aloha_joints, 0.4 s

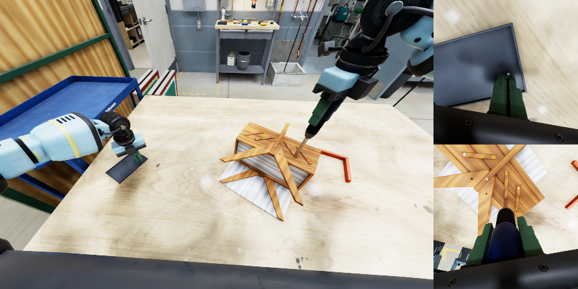R joints 136 45 -91 97 -75 101 23, 508 -245 317, 0 0 -100, 49 -87 0, 34. L joints 101 50 -91 77 -98 75 62, 567 380 15, 0 0 -100, 57 -82 0, 2. Torso joints 403. Base. Head 3 48. Camera 193 5 547, 67 4 -74, 5 -100 0
[1.755, 0.879, -1.584, 1.342, -1.706, 1.305, 1.090, 0.02, 2.376, 0.793, -1.582, 1.697, -1.309, 1.757, 0.407, 0.31, 0.403, 0.000, 0.000, 0.000, 0.055, 0.835]

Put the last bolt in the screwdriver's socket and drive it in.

[1.756, 0.877, -1.584, 1.339, -1.706, 1.305, 1.089, 0.00, 2.369, 0.794, -1.587, 1.697, -1.316, 1.751, 0.405, 0.22, 0.403, 0.000, 0.000, 0.000, 0.055, 0.835]
